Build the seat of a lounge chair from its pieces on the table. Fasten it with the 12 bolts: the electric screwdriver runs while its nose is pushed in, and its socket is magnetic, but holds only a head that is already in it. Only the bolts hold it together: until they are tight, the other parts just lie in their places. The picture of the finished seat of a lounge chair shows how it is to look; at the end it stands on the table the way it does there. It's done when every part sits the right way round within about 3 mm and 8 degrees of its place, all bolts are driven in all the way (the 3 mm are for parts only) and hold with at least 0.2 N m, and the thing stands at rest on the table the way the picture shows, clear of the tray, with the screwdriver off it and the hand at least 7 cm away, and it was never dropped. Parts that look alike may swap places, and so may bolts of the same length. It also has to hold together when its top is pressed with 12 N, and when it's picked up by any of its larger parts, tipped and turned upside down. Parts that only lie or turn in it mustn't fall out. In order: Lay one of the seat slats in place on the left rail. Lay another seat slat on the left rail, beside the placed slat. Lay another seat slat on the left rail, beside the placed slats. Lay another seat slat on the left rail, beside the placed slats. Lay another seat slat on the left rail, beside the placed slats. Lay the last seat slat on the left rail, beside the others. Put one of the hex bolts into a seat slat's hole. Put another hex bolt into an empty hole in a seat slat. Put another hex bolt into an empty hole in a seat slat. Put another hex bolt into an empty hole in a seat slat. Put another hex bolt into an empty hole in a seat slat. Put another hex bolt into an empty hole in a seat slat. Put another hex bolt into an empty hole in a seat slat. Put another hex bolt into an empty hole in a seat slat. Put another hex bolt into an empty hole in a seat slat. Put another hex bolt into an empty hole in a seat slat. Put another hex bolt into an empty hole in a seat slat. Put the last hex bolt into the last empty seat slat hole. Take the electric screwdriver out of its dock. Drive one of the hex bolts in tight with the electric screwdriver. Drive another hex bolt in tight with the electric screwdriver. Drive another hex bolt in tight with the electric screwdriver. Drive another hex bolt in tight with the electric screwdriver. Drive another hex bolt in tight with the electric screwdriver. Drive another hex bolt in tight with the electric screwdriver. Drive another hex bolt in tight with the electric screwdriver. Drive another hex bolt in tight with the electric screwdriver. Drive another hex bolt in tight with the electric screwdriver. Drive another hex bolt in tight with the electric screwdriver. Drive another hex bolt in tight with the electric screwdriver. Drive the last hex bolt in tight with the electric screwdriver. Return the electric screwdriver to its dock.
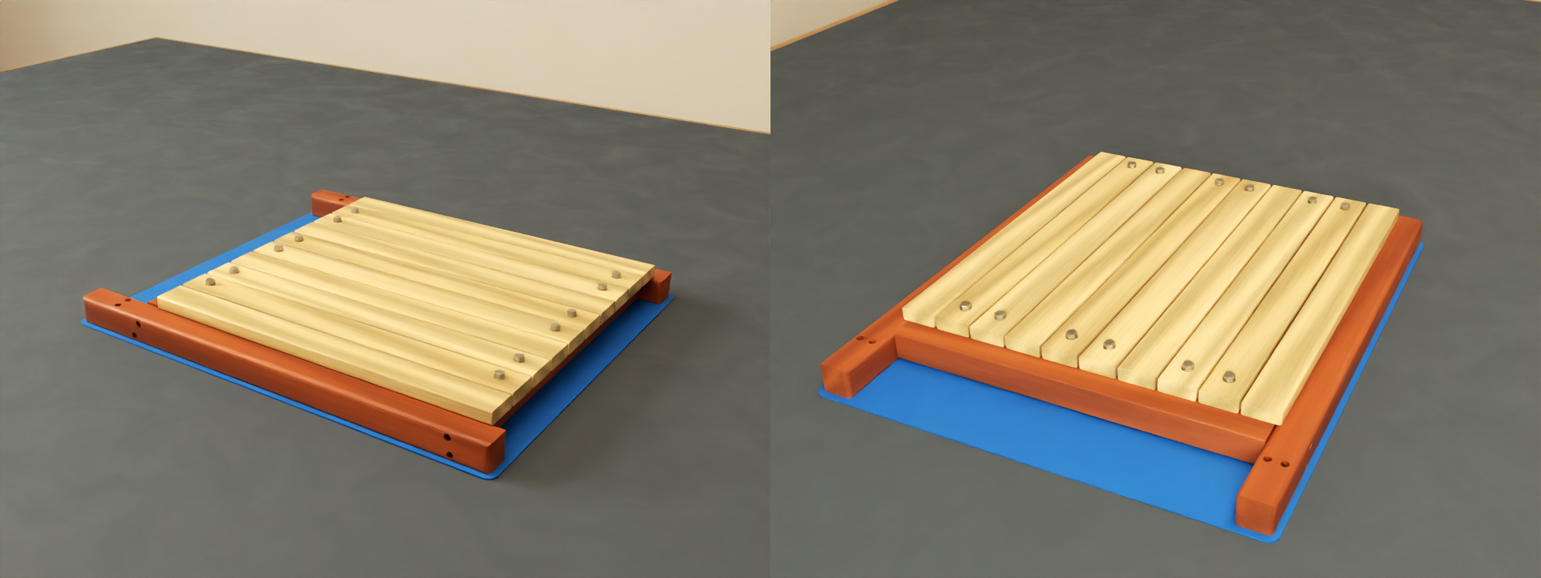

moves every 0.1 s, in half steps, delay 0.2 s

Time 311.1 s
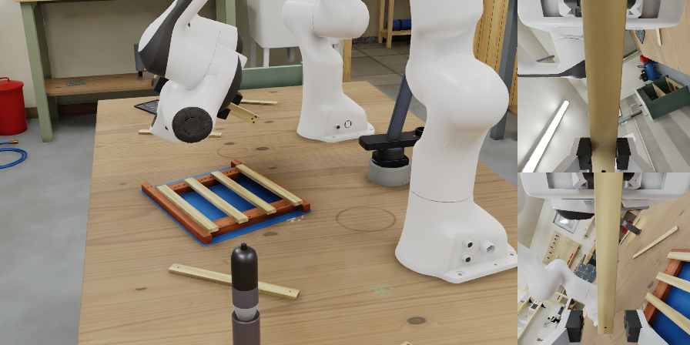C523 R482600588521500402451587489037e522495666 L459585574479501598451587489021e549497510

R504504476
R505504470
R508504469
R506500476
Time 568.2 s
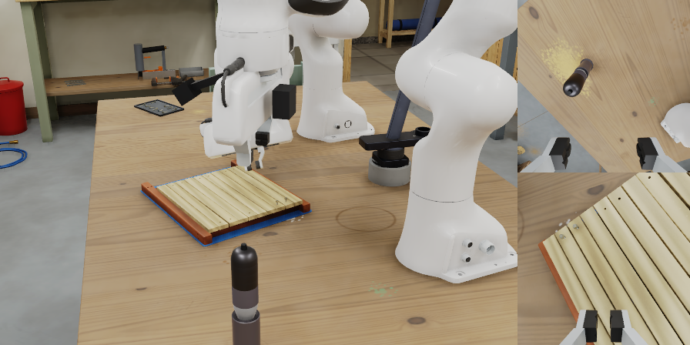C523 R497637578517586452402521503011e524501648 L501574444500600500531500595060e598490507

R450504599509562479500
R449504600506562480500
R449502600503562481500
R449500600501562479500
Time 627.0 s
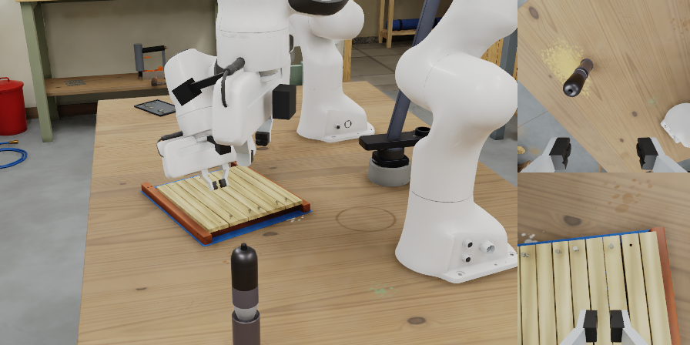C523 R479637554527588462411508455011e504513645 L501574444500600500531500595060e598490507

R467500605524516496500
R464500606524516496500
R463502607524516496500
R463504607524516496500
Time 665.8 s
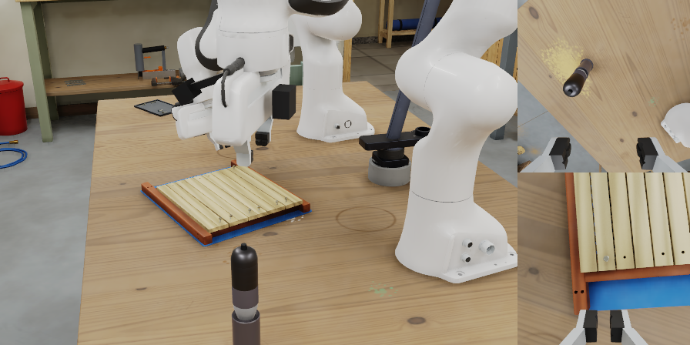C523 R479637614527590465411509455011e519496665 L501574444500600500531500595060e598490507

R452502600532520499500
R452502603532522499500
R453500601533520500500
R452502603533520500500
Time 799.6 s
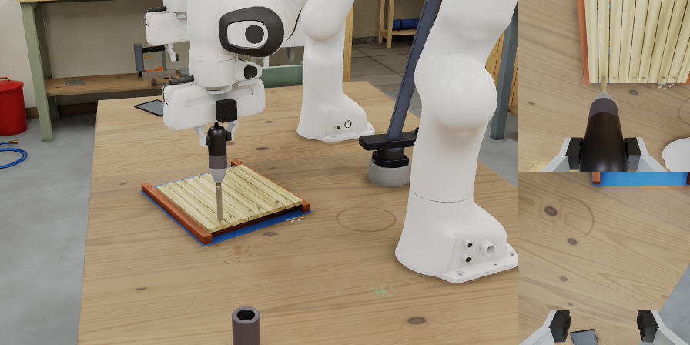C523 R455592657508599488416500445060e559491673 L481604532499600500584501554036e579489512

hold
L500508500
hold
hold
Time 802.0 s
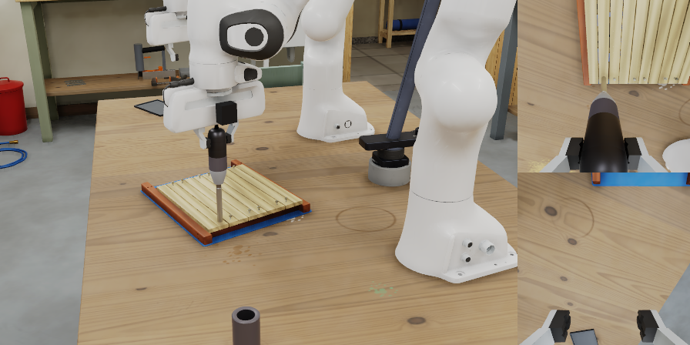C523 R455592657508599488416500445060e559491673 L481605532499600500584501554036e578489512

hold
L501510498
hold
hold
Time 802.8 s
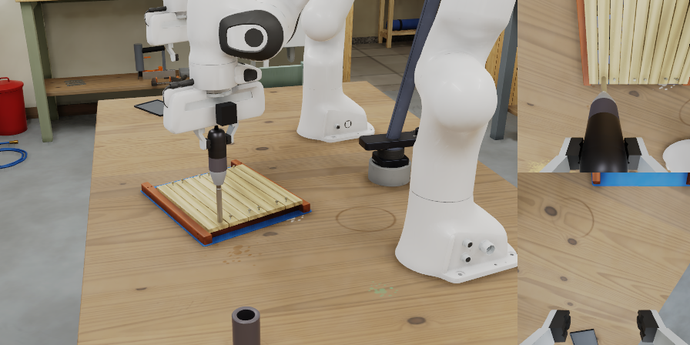C523 R455592657508599488416500445060e559491673 L481605532499600500584500554036e578489512

hold
hold
L503510499
hold
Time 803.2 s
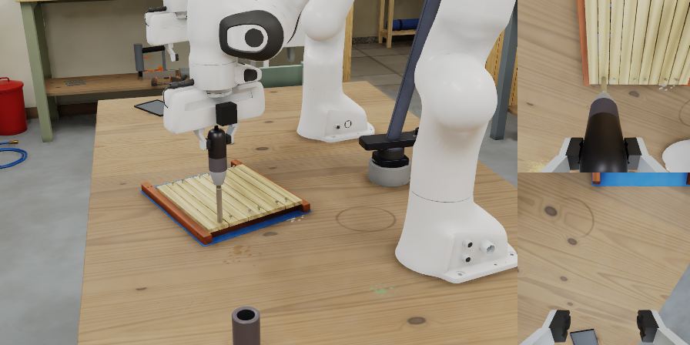C523 R455592657508599488416500445060e559491673 L481605532499600500584501555036e578489512

hold
hold
hold
hold
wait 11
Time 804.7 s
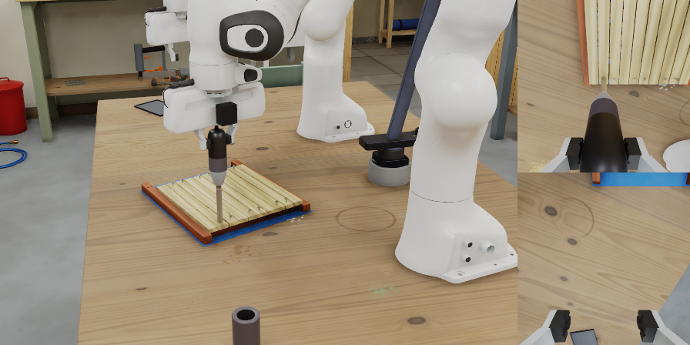C523 R455592657508599488416500445060e559491673 L481605532499600500584501554036e578489512

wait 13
L503508499
L503500499
L503488499
L506470502
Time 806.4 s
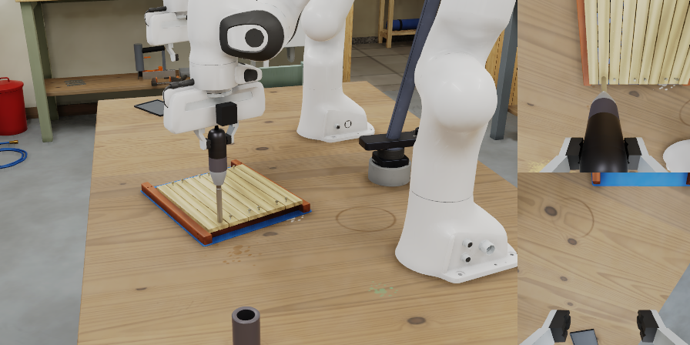C523 R455592657508599488416500445060e559491673 L481605532499600500584501554036e578489512

L513460506
L522466514
L528488519
L520500513
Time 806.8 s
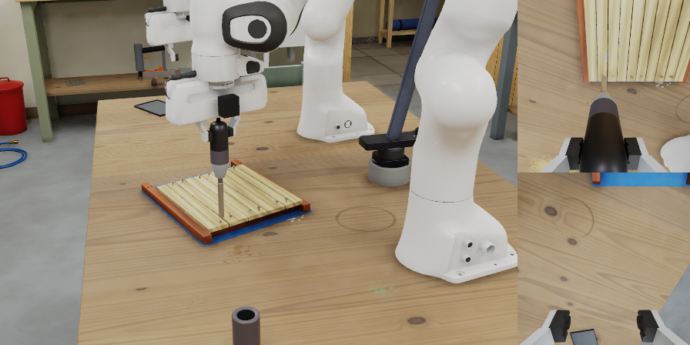C523 R455592657508599488416500445060e559491673 L483600533499600500584501554036e583489511

L508500505
hold
hold
hold
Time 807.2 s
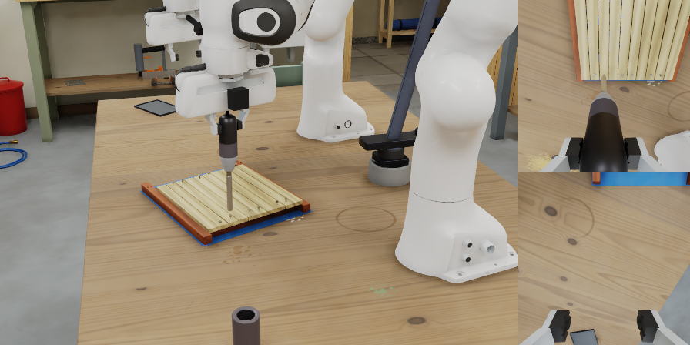C523 R455592657508599488416500445060e559491673 L487599535499600500584501554036e587489511

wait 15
L500500500
L500504500
L497506501
L497504501
L500502500
L500504500
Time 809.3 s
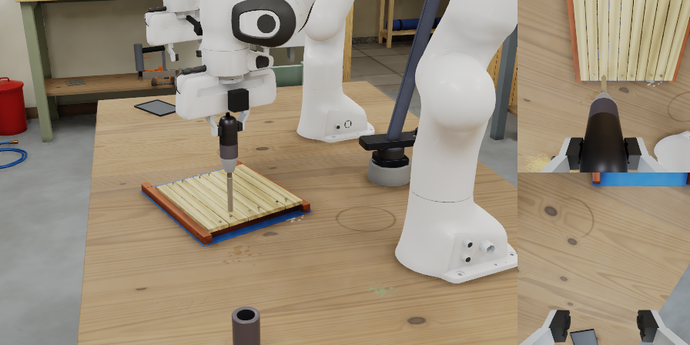C523 R455592657508599488416500445060e559491673 L487600535499600500584501554036e586489511

L500504500
hold
hold
L500500500
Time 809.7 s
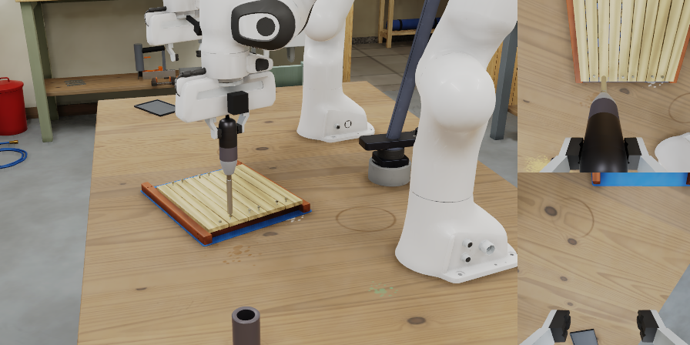C523 R455592657508599488416500445060e559491673 L487601535499600500584501554036e585489511

hold
hold
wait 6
L498502499
L497504501
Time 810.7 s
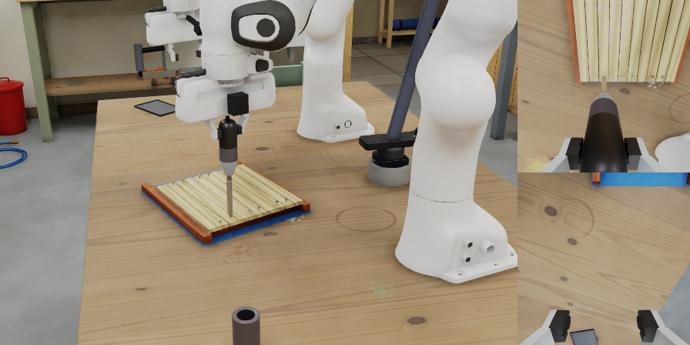C523 R455592657508599488416500445060e559491673 L487601535499600500584501554036e585489512

L500504500
hold
hold
hold
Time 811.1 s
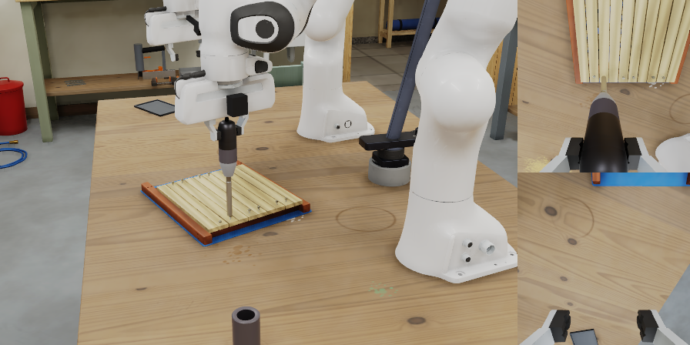C523 R455592657508599488416500445060e559491673 L486602535499600500584501554036e584489512

hold
L500502500
L500504500
L500506500
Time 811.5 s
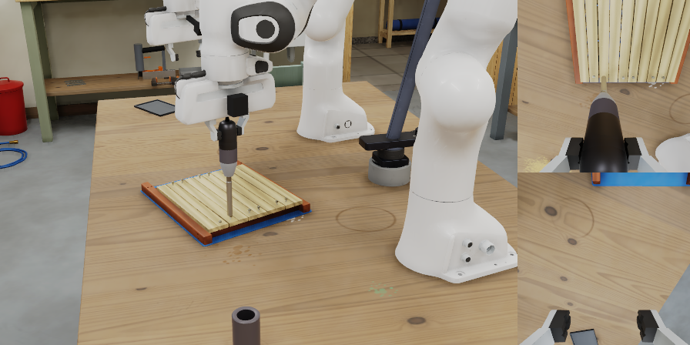C523 R455592657508599488416500445060e559491673 L486602535499600500584501554036e585489512

L500506500
hold
L500506500
hold
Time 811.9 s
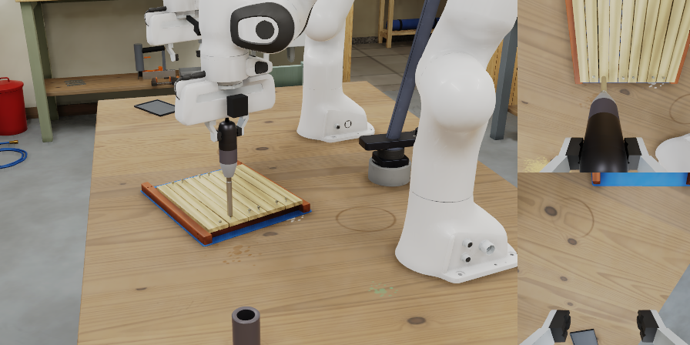C523 R455592657508599488416500445060e559491673 L486602535499600500584501554036e584489512

L500506500
L500506500
L500508500
hold
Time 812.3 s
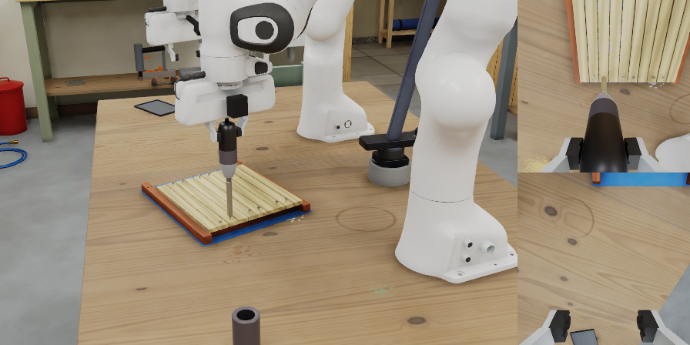C523 R455592657508599488416500445060e559491673 L486603535499600499584501554036e584489512

hold
hold
L500506500
hold
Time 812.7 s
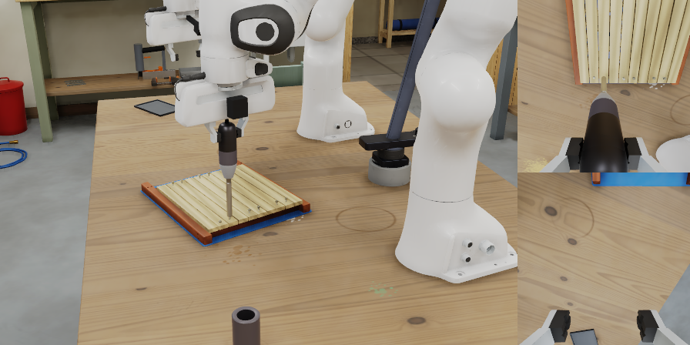C523 R455592657508599488416500445060e559491673 L486603535499600500584501554036e584489512

L500506500
hold
hold
hold
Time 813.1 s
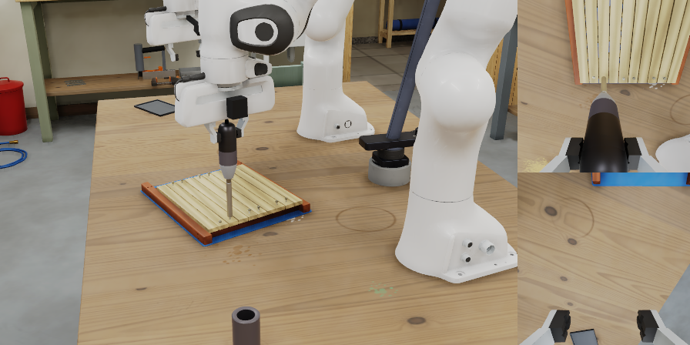C523 R455592657508599488416500445060e559491673 L486603535499600500584501554036e583489512

hold
L501506498
hold
hold
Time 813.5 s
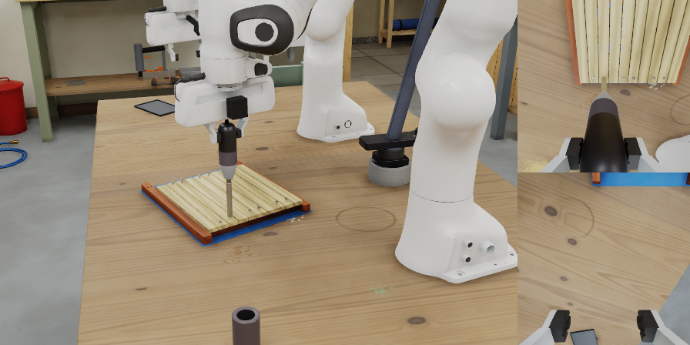C523 R455592657508599488416500445060e559491673 L486603535499600500584501554036e583489512

hold
hold
hold
L500506500
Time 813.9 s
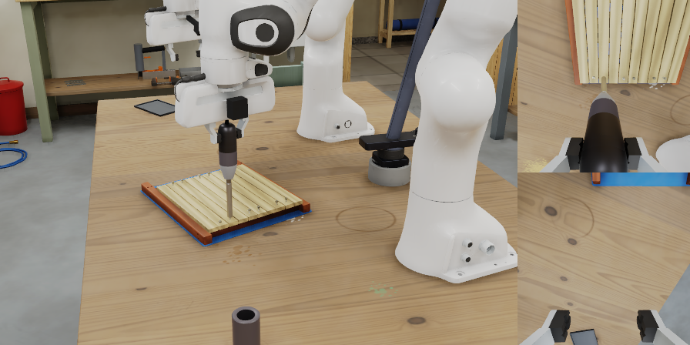C523 R455592657508599488416500445060e559491673 L486603535499600500584501554036e583489512

hold
hold
hold
hold
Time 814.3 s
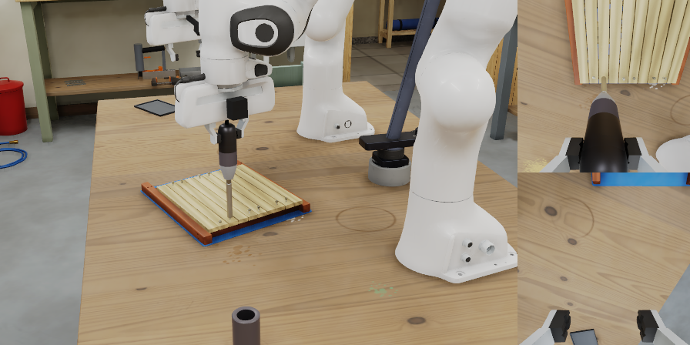C523 R455592657508599488416500445060e559491673 L486604535499600500584501554036e583489512

L500506500
L500508500
hold
hold
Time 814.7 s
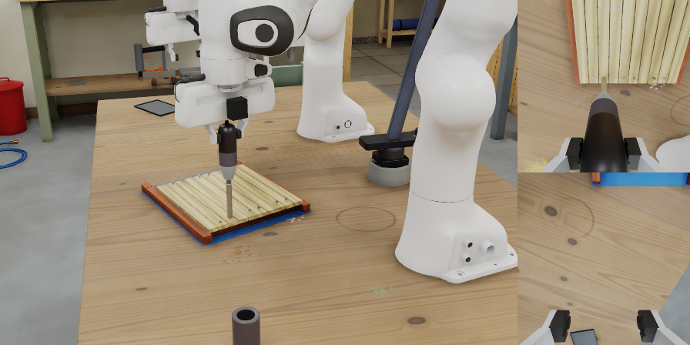C523 R455592657508599488416500445060e559491673 L486604535499600500584501554036e583489512

hold
hold
hold
hold
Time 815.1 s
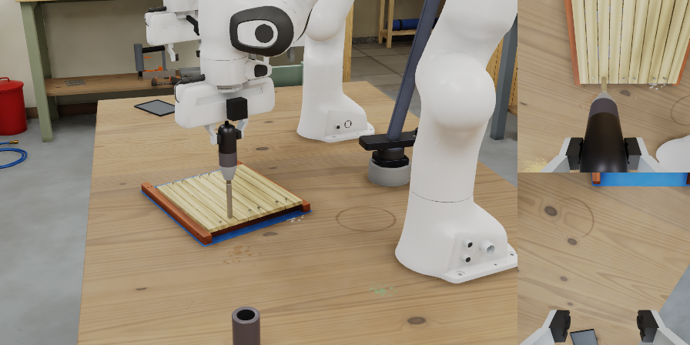C523 R455592657508599488416500445060e559491673 L486604535499600500584500554036e583489512

hold
L503508499
hold
hold
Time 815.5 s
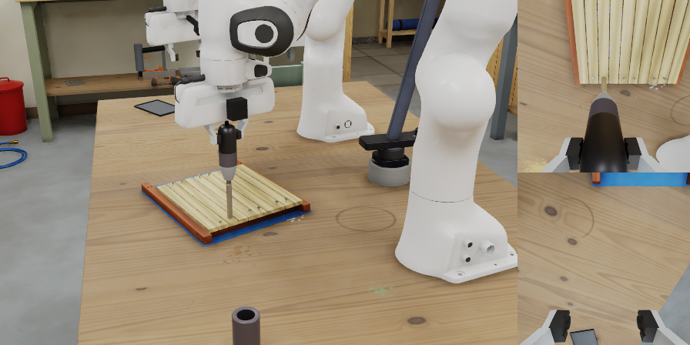C523 R455592657508599488416500445060e559491673 L486604535499600500584501554036e583489512

L500506500
L500508500
hold
hold
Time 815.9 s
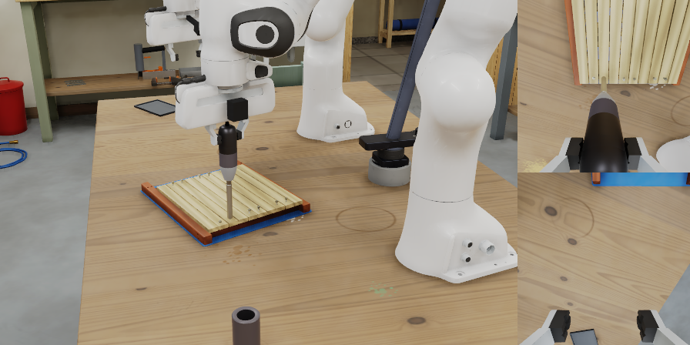C523 R455592657508599488416500445060e559491673 L486604535499600500584501554036e583489512

L500508500
hold
L501508498
L501508498
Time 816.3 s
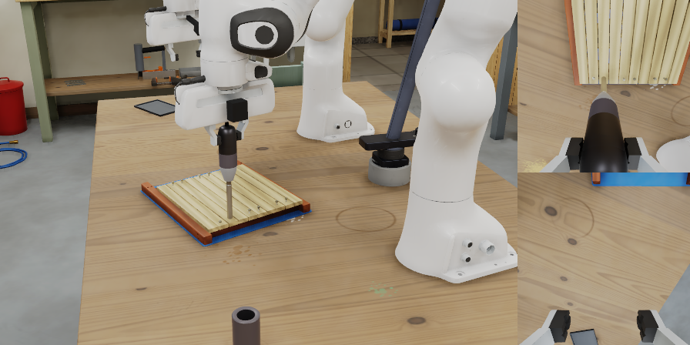C523 R455592657508599488416500445060e559491673 L486605535499600500584501554036e582489512

hold
hold
hold
hold
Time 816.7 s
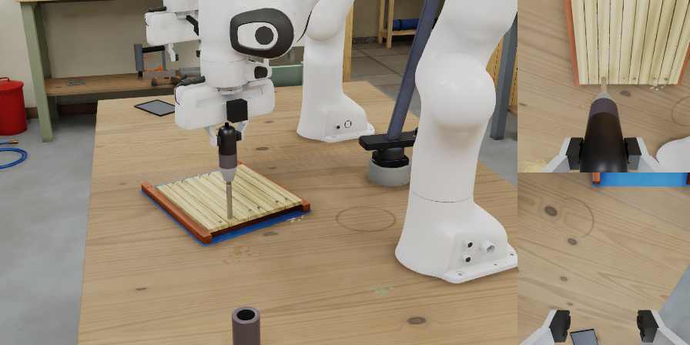C523 R455592657508599488416500445060e559491673 L486605535499600500584500554036e582489512

L502508501
hold
hold
L501508498
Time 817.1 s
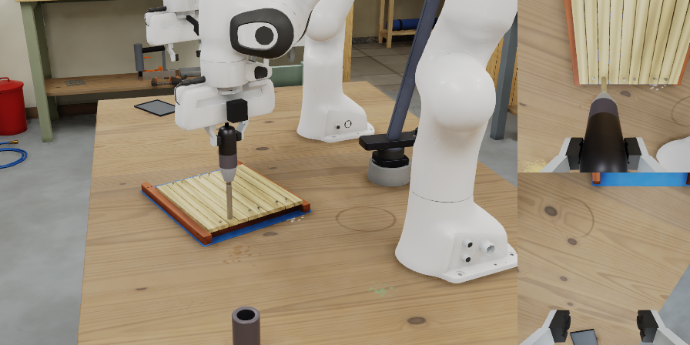C523 R455592657508599488416500445060e559491673 L486605536499600500584501554036e582489512

hold
hold
L500508500
hold
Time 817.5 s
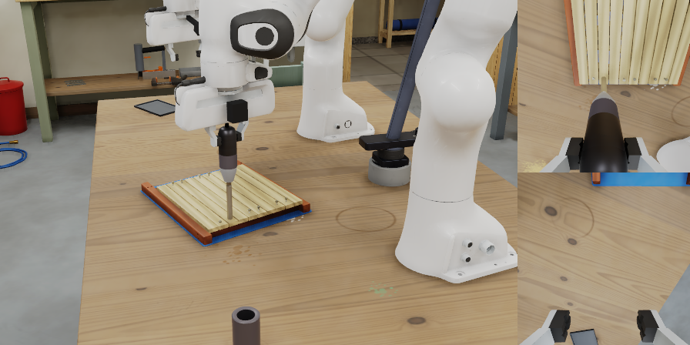C523 R455592657508599488416500445060e559491673 L486605535499600500584501554036e582489512

hold
L503508499
hold
hold
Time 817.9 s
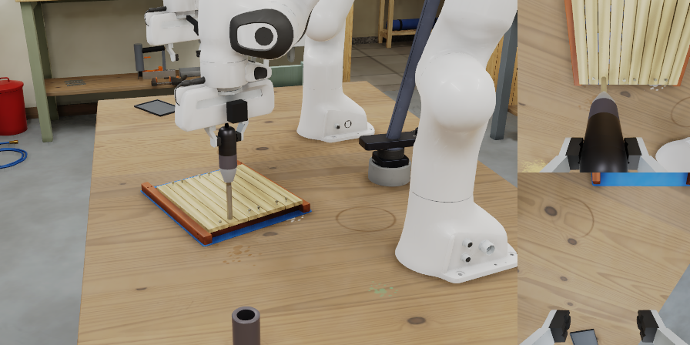C523 R455592657508599488416500445060e559491673 L486605535499600500584500555036e582489512

hold
hold
hold
hold
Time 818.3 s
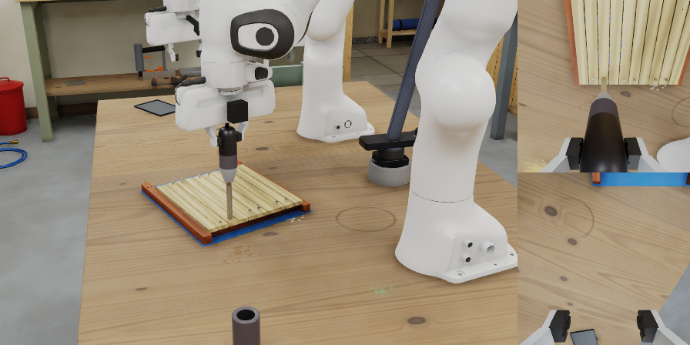C523 R455592657508599488416500445060e559491673 L486605535499600500584501554036e582489512

hold
hold
hold
L500508500
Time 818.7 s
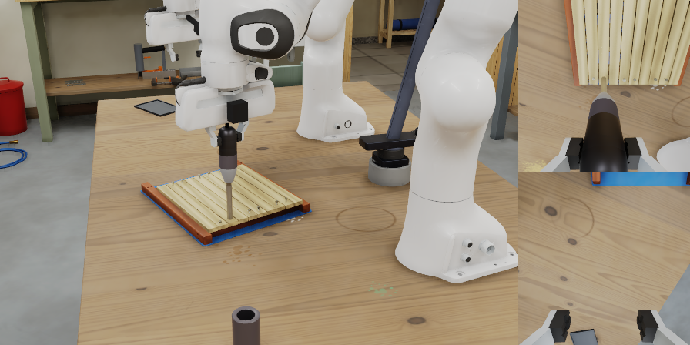C523 R455592657508599488416500445060e559491673 L486605535499600500584501554036e582489512

hold
hold
hold
hold
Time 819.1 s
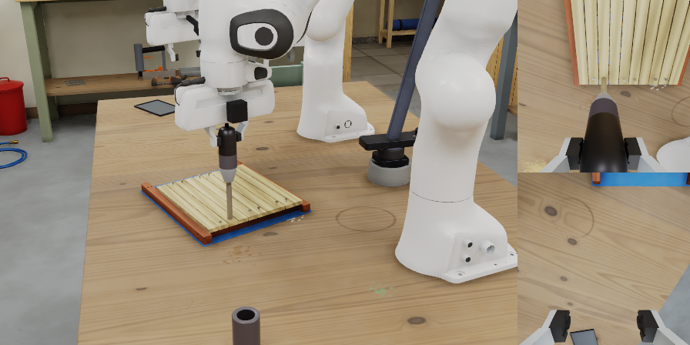C523 R455592657508599488416500445060e559491673 L486605536499600500584501554036e582489512

hold
hold
hold
hold
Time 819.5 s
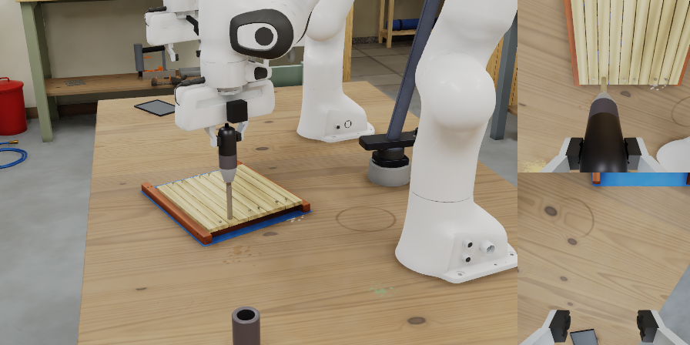C523 R455592657508599488416500445060e559491673 L486605536499600500584501554036e582489512

hold
hold
hold
hold
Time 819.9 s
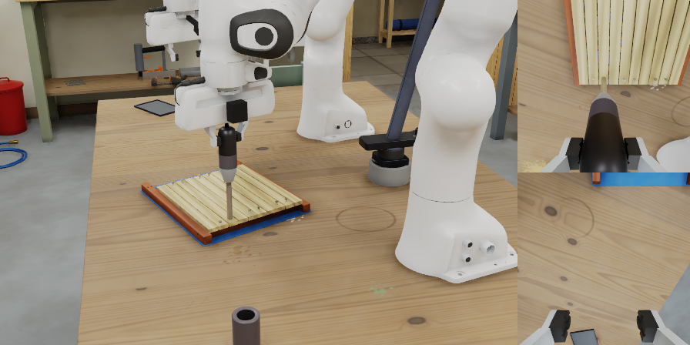C523 R455592657508599488416500445060e559491673 L486605535499600500584501554036e582489512

hold
hold
hold
hold
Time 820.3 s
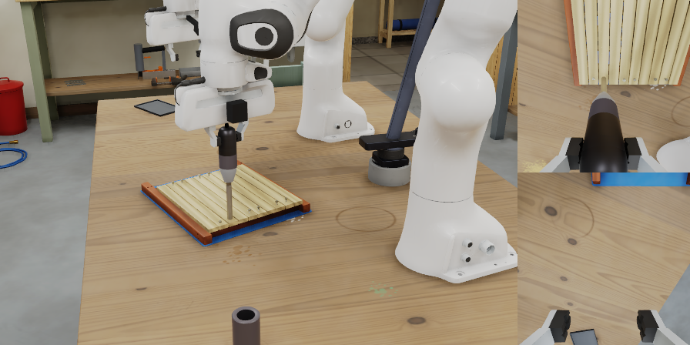C523 R455592657508599488416500445060e559491673 L486605536499600500584501554036e582489512

hold
hold
hold
hold
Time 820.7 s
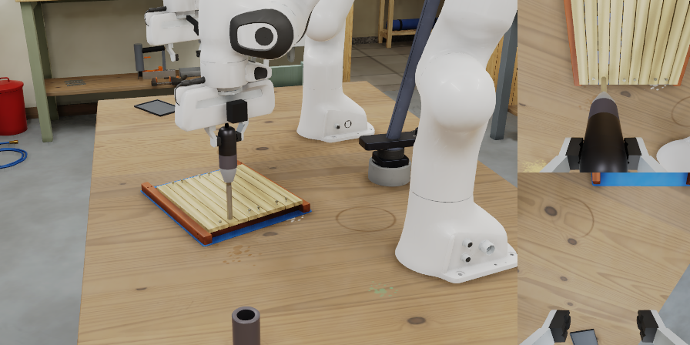C523 R455592657508599488416500445060e559491673 L486605536499600500584501554036e582489512

hold
hold
hold
hold
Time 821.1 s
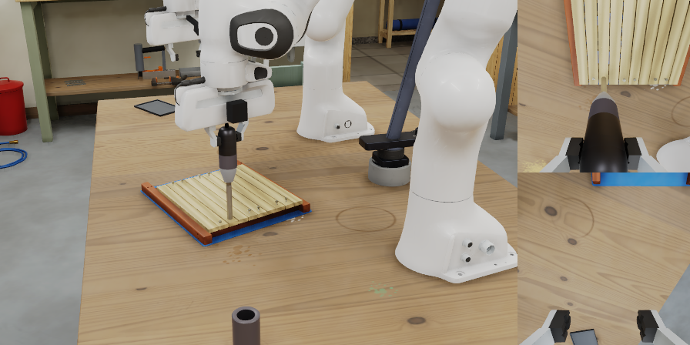C523 R455592657508599488416500445060e559491673 L486605535499600500584501554036e582489512

hold
L501502498
L501494498
L503476499
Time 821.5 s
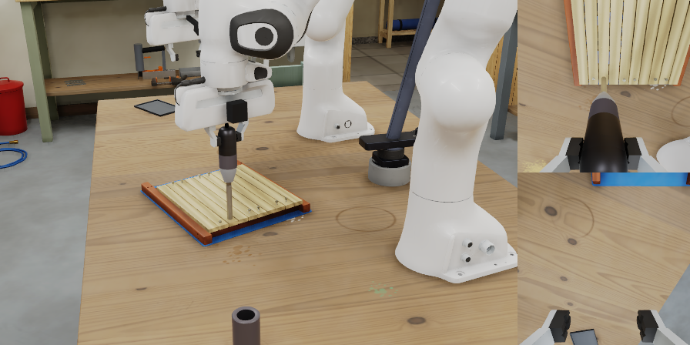C523 R455592657508599488416500445060e559491673 L486605535499600500584501554036e582489512

L506460502
L523458515
L544474528
L549492532
